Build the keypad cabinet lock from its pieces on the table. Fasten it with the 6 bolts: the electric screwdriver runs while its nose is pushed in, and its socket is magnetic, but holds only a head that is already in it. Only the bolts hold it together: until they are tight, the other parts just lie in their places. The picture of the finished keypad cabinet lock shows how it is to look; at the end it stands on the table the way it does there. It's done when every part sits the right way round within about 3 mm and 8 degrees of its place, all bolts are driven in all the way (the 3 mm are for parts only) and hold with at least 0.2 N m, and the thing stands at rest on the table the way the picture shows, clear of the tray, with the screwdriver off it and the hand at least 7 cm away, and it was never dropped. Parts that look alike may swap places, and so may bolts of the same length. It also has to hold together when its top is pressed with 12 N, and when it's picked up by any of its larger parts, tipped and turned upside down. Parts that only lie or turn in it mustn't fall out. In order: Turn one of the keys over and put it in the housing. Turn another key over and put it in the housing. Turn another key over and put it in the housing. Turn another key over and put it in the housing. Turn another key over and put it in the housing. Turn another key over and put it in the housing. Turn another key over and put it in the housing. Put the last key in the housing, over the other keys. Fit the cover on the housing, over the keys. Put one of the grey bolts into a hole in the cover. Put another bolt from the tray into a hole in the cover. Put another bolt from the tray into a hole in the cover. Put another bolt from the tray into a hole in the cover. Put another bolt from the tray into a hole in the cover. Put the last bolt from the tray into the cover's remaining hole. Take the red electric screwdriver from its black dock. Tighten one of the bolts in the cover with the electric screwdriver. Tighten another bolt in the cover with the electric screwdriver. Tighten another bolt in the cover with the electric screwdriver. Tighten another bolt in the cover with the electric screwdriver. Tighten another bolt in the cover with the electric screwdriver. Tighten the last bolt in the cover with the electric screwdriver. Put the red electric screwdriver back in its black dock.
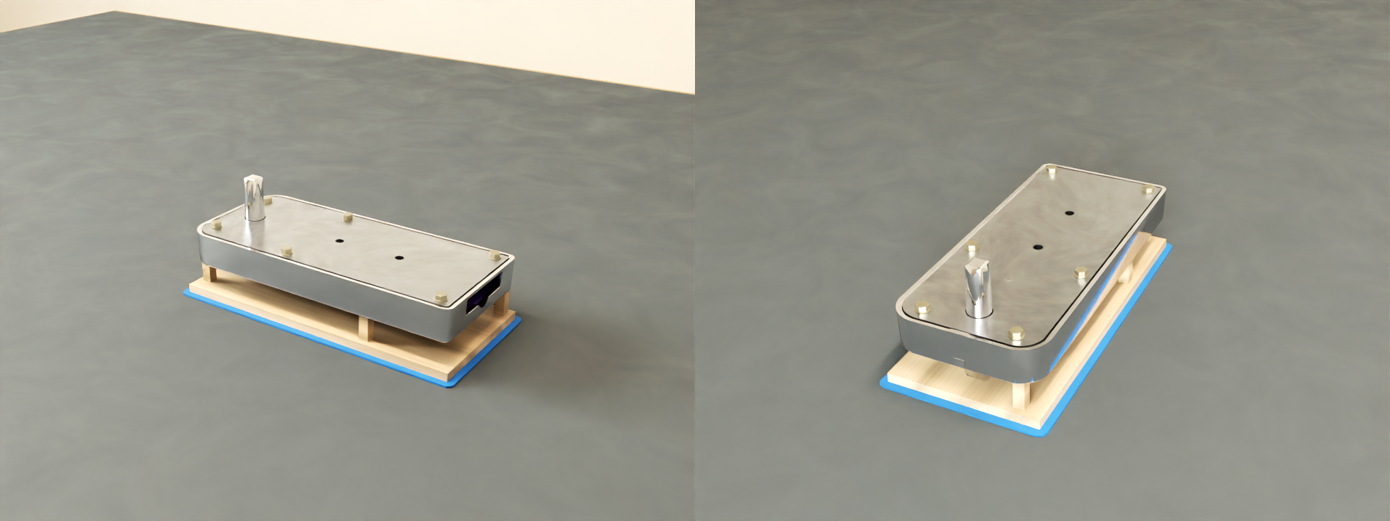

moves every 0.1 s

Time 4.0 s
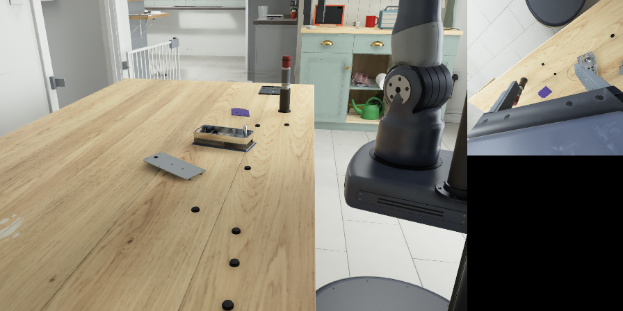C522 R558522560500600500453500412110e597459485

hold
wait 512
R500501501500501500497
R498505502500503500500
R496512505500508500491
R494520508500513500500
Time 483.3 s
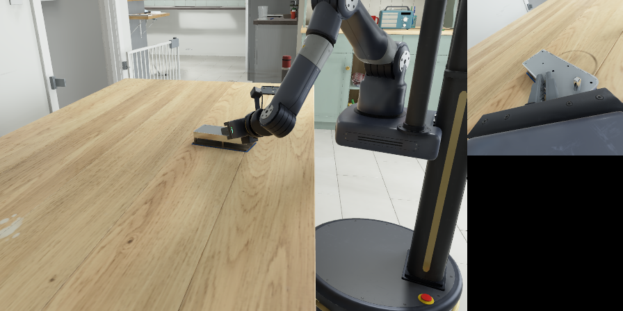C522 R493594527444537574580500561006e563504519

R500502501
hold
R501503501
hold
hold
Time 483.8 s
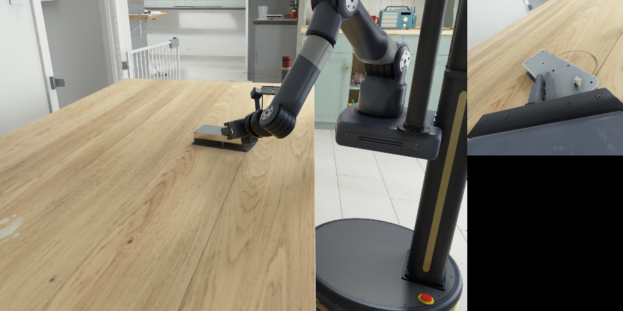C522 R493594527443536574580501561006e562504519

hold
hold
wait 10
R501503500499500499506
hold
R500502500
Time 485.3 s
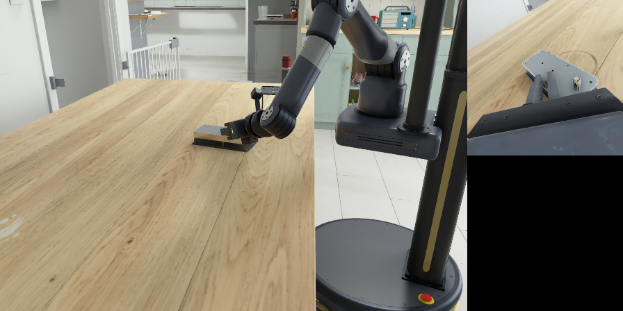C522 R493594527444536574580500560012e562505519

hold
hold
hold
hold
hold
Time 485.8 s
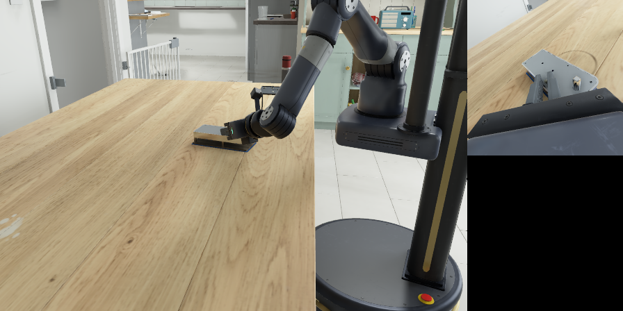C522 R493594527444536574580500560012e562505519

hold
hold
hold
hold
hold
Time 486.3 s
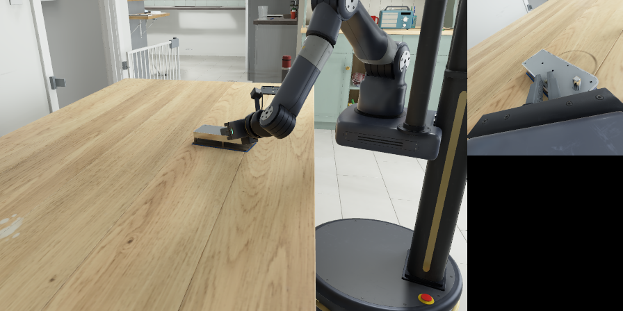C522 R493594527444536574580500560012e562505519

hold
hold
hold
hold
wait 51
R500500500
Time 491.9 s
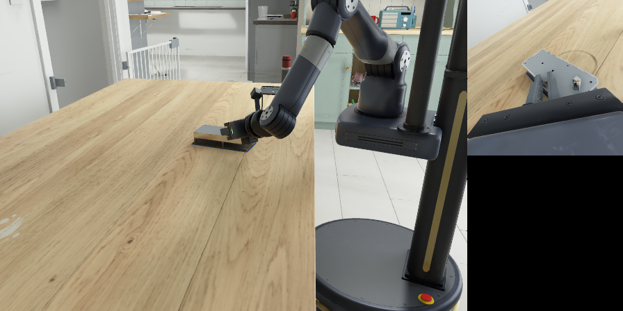C522 R493594527444536574580500560012e562505519

R500497501
R501491503499501500500
R502485506498503500500
R504481512496507500500
R506477519494511501500
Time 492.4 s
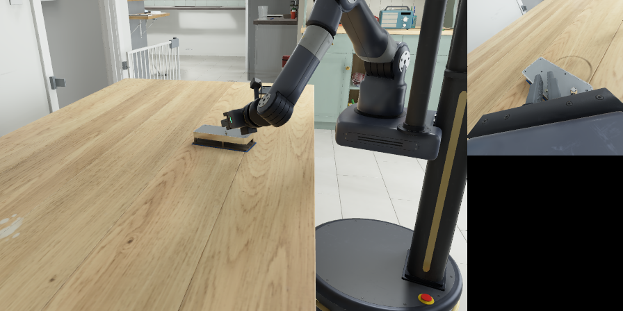C522 R494587531449540576584503554012e564500522

R509477527492514502500
R511478532491518503500
R513484537490520504500
R513490540490520505504
R514495542490521505500
